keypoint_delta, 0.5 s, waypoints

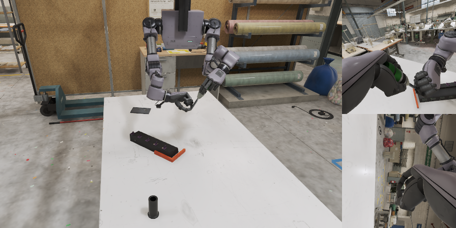R 122 559 1162, 70 51 -50, 67 -23 70, 0, tips 15 41 108, 21 51 110, 5 44 66, -12 42 59, -28 40 53. L 175 446 1162, -49 87 2, 38 19 91, 29, tips 14 -24 124, 22 -68 125, 5 -68 125, -12 -43 56, -28 -40 51. Base. Camera 831, 1 45 89, 100 -2 0

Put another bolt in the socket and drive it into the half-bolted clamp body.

R501499500496502498502500504t501505499i500496497m500500500r500500499l500500499 L498500498495498486505502514t504465487i500517495m499517493r500500500l500500500 B500500500
